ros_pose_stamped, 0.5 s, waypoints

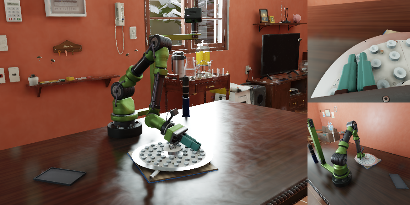R 443 44 800, 87 30 -39, 32 -95 0, 6. Camera 1256 -786 1228, -77 60 -21, 62 79 -3
pose: {position: {x: 0.4431, y: 0.0438, z: 0.7999}, orientation: {x: -0.824, y: -0.136, z: -0.543, w: 0.091}}
gripper: {position: 0.0062}

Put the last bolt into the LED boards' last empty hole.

pose: {position: {x: 0.4420, y: 0.0428, z: 0.7980}, orientation: {x: -0.826, y: -0.137, z: -0.539, w: 0.088}}
gripper: {position: 0.0212}
